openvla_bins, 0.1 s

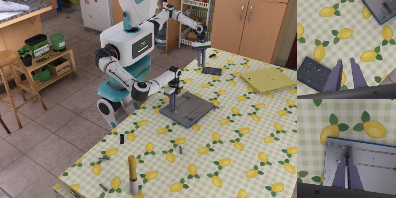R 154 48 1769, 2 79 61, 69 -45 56, 7. L 385 -253 2038, 5 94 34, -94 16 -31, 23. Base. Camera 1153, -2 -79 -61

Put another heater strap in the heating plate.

128 128 128 128 128 128 0 136 118 143 132 107 119 55 128 128 128
